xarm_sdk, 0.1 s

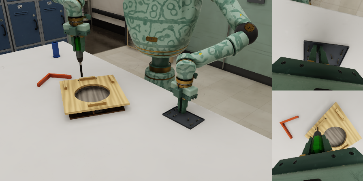R 387 -274 968, -1 0 -100, -15 99 0, 30. L 412 245 775, 0 0 -100, 47 88 0, 9. Base. Camera 1433 482 1402, -81 -36 -46, -40 91 0
right.set_servo_cartesian([386.9, -274.3, 967.6, 179.8, -0.7, -171.6])
right.set_gripper_position(233)
left.set_servo_cartesian([412.0, 245.5, 775.0, 179.8, -0.1, 152.0])
left.set_gripper_position(72)
base.move(0.0, 0.0, 0.0)

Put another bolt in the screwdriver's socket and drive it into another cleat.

right.set_servo_cartesian([386.8, -274.3, 967.9, 179.8, -0.7, -171.6])
right.set_gripper_position(120)
left.set_servo_cartesian([411.9, 245.4, 774.7, 179.9, -0.1, 152.0])
left.set_gripper_position(75)
